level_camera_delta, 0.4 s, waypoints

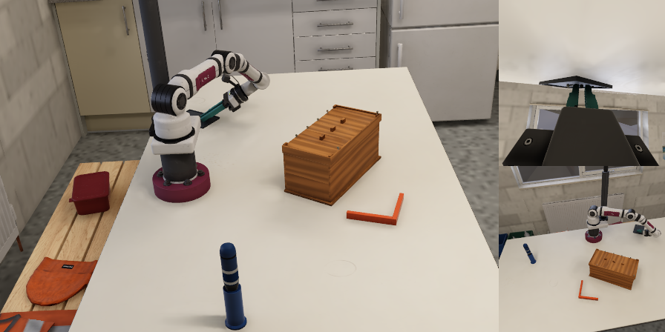R -237 958 2079, -87 50 -7, 7 0 -100, 11. Camera 975, -4 49 87, 100 8 0

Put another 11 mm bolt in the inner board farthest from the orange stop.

R501499499500500500489
